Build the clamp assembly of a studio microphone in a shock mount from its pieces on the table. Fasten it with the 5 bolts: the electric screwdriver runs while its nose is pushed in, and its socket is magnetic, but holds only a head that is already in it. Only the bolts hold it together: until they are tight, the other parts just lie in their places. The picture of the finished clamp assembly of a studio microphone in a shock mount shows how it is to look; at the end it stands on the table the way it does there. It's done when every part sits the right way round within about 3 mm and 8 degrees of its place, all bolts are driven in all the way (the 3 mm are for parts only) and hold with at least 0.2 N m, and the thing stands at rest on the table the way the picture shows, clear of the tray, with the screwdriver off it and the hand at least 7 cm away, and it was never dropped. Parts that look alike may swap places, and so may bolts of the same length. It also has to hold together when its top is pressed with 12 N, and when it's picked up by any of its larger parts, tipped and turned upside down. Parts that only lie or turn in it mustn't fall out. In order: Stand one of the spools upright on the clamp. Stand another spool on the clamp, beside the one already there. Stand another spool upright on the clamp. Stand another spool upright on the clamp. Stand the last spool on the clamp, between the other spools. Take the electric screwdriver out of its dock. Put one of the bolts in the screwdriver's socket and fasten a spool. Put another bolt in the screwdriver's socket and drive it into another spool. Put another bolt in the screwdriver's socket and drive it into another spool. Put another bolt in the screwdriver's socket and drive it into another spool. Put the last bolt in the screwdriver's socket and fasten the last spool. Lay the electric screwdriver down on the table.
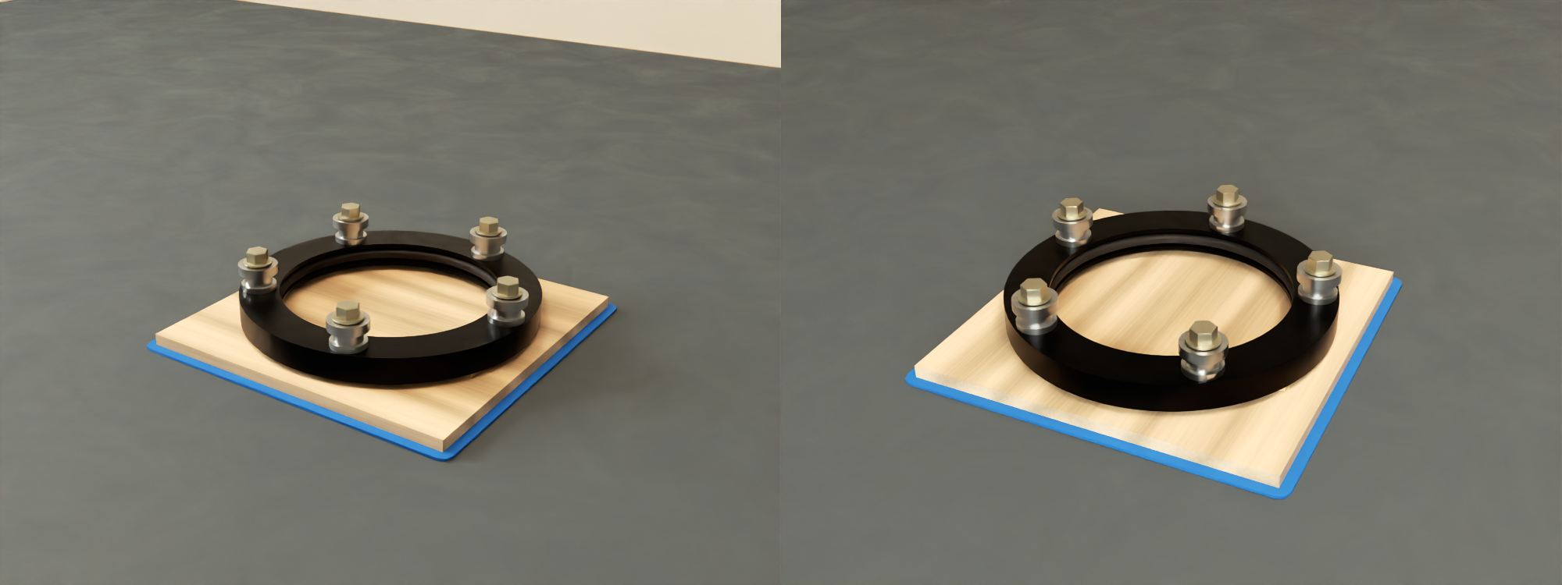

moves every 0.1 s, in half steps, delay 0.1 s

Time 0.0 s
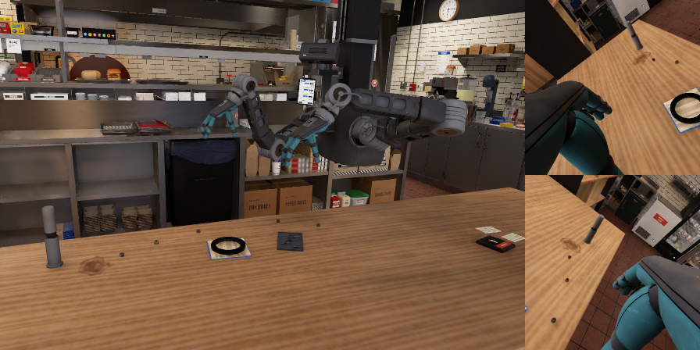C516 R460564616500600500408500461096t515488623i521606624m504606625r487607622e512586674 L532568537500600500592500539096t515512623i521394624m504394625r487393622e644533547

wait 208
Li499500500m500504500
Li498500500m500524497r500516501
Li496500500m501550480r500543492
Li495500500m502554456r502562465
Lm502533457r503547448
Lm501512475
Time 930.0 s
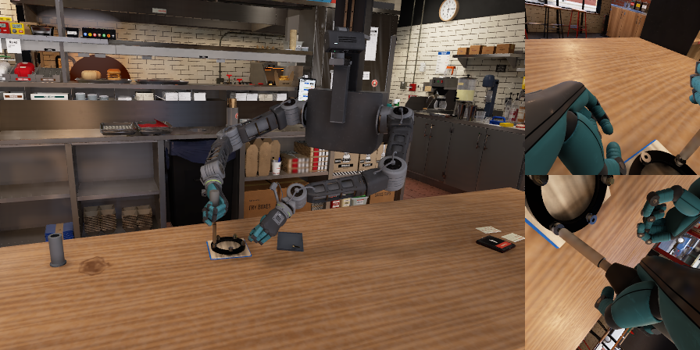C516 R456621540453528416585538465000t537565602i520536571m505537570r491533565e464579675 L493639546430571509513500599005t518467606i518438608m506456574r490460566e618587581

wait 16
Rr501509481
hold
hold
hold
Ri502509483
hold
hold
hold
hold
hold
hold
Rr500509481
hold
R500500500
R500506500
R500510500
R501516502
hold
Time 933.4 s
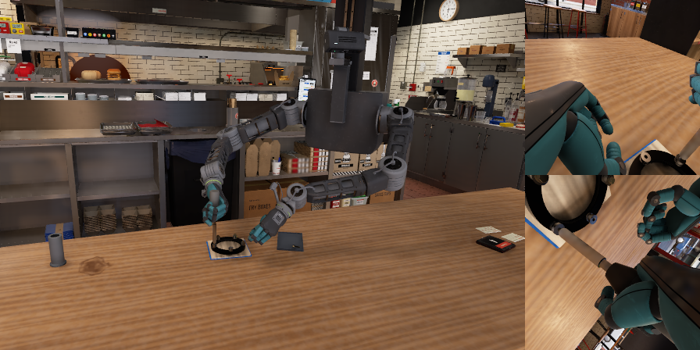C516 R456621540453528416585538465000t537565602i520536571m505537570r491533565e464579675 L493639546430571509513500599005t518467606i518438608m506456574r490460566e618587581

R502512504
R502514504
hold
hold
R503514505
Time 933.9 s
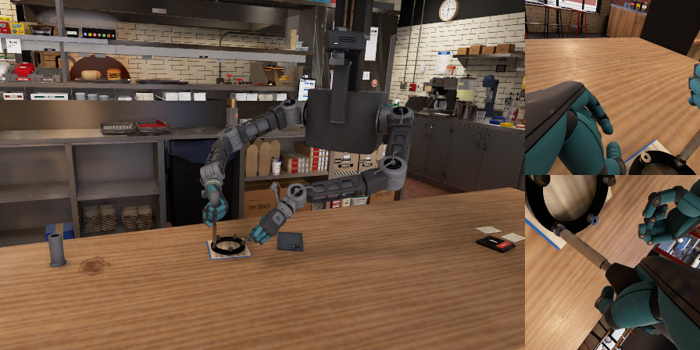C516 R456622540453529416586538465000t537565602i520536571m505537570r491533565e465579675 L493639546430571509513500599005t518467606i518438608m506456574r490460566e618587581

hold
R503516505
hold
hold
R503516505
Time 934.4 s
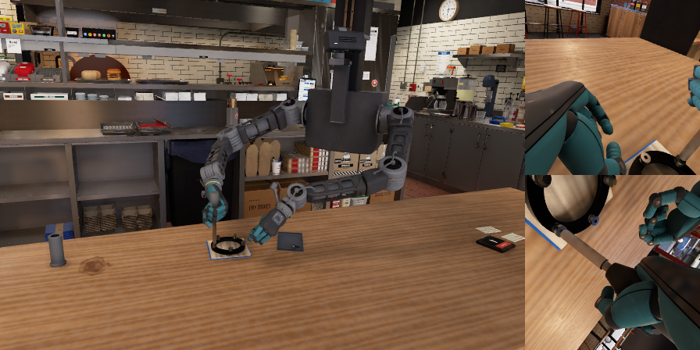C516 R456622540453528416586538465000t537565602i520536571m505537570r491533565e465580675 L493639546430571509513500599005t518467606i518438608m506456574r490460566e618587581

hold
hold
R503516505
hold
Ri501509484
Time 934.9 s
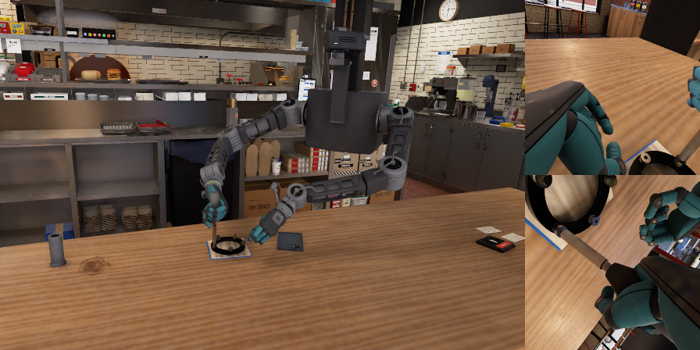C516 R456623540453528416586538465000t537565602i520536571m505537570r491533565e465580675 L493639546430571509513500599005t518467606i518438608m506456574r490460566e618587581

hold
R503516505
hold
hold
R503516505
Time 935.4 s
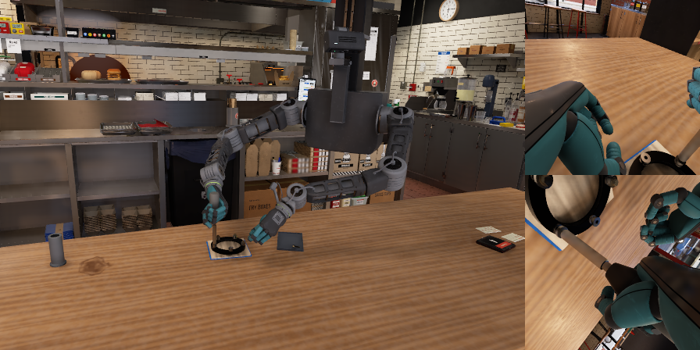C516 R456623540453528416586538465000t537565602i520536571m505537570r491533565e465580675 L493639546430571509513500599005t518467606i518438608m506456574r490460566e618587581

hold
hold
R503516505
hold
hold
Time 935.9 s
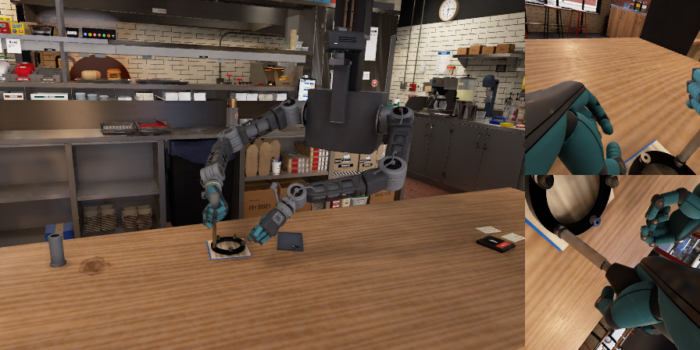C516 R456623540453528416586538465000t537565602i520536571m505537570r491533565e465580675 L493639546430571509513500599005t518467606i518438608m506456574r490460566e618587581

hold
R503516505
hold
hold
hold
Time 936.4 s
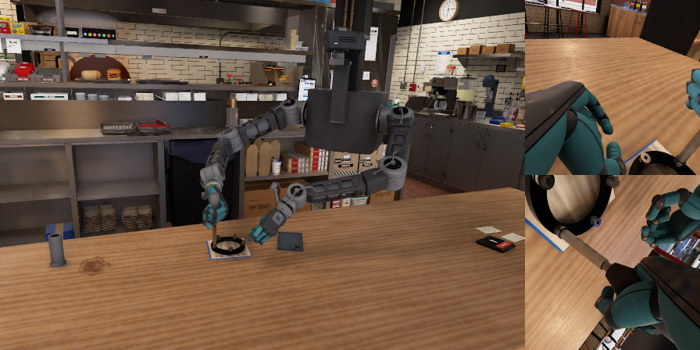C516 R456624540453528416586538465000t537565602i520536571m505537570r491533565e465580675 L493639546430571509513500599005t518467606i518438608m506456574r490460566e618587581

R500516504
R500516504i502509483
hold
hold
hold
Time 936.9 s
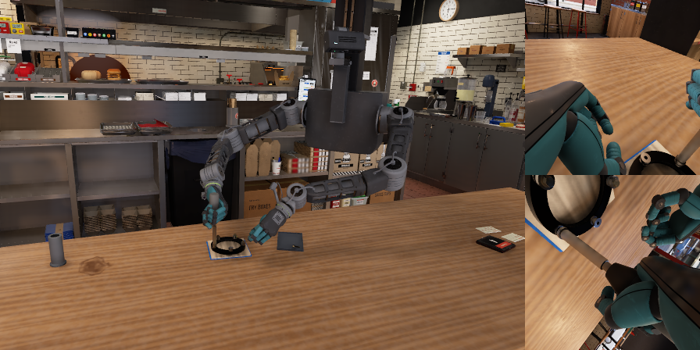C516 R456624540453529416586538465000t537565602i520536571m505537570r491533565e465581674 L493639546430571509513500599005t518467606i518438608m506456574r490460566e618587581

Rm502506481
hold
hold
Re574624506
R504456503
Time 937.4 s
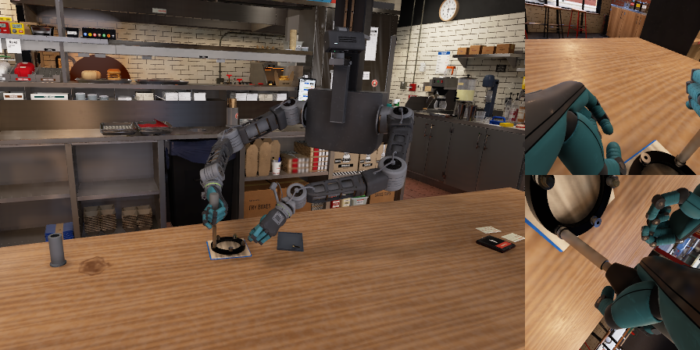C516 R455624540453529416586538465000t537565602i520536571m506537570r491533565e465581674 L493639546430571509513500599005t518467606i518438608m506456574r490460566e618587581

R496358502
R495314498
R487372495
R493456499
hold
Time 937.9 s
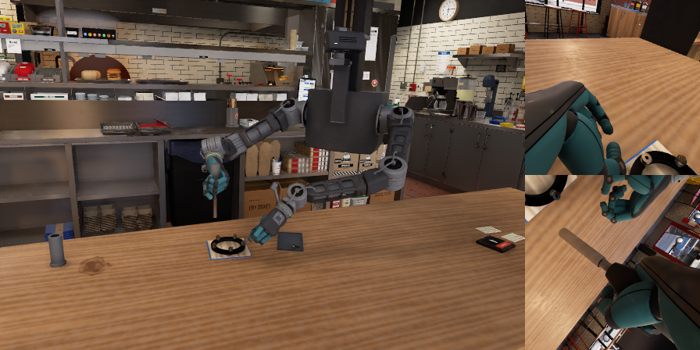C516 R455596539453528416585539465000t537565602i520536571m506537570r491533565e469586673 L493639546430570509513500599005t518467606i518438608m506456574r490460566e618587581

hold
Rm501506481
hold
hold
hold
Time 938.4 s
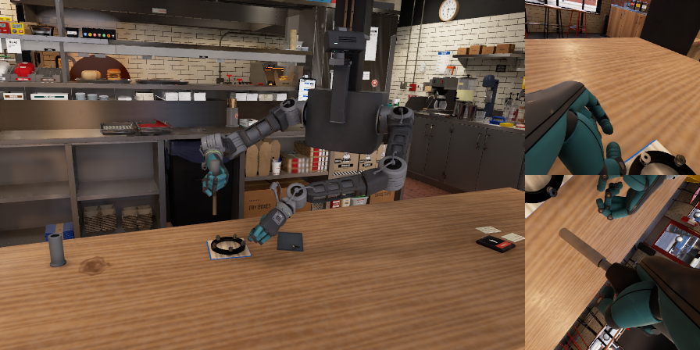C516 R456595539453527416585538465000t537565602i520536571m506537570r491533565e469586673 L493639546430571509513500599005t518467606i518438608m506456574r490460566e618587581

R500498500
hold
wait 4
Rm500506481
hold
Rt497508495
